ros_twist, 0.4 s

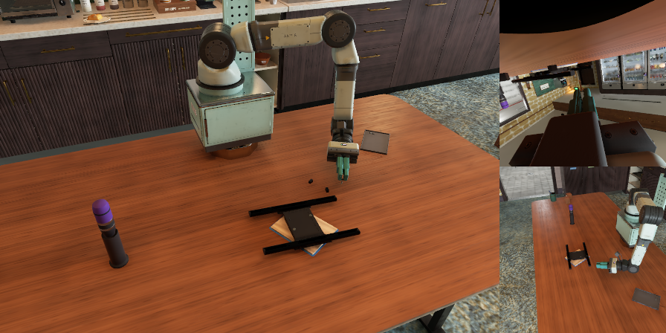R 380 239 826, 85 -48 -20, 49 87 0, 6. Camera 1099 -329 1505, -76 28 -59, 35 94 -1

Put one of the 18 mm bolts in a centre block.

twist: {linear: {x: 0.000, y: -0.003, z: -0.023}, angular: {x: 0.00, y: -0.01, z: -0.01}}
gripper: {position: 0.000}
